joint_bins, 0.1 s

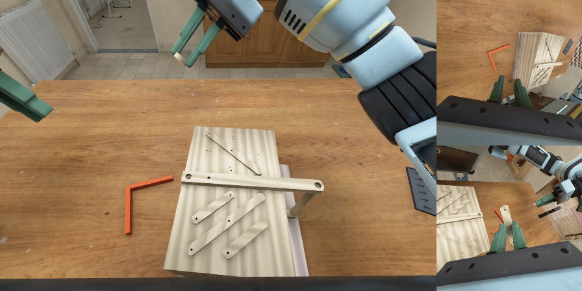R joints 118 7 -53 64 121 -100 72, 497 51 364, -49 62 -61, 21 76 61, 14. L joints 117 68 -62 104 -57 99 33, 441 299 297, -9 -51 -86, -19 -84 51, 22. Torso joints 365. Base. Camera 204 0 500, 62 0 -78, -1 -100 0

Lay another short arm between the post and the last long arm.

127 125 131 121 137 120 129 1 128 129 128 128 128 128 128 51 128 128 128 128
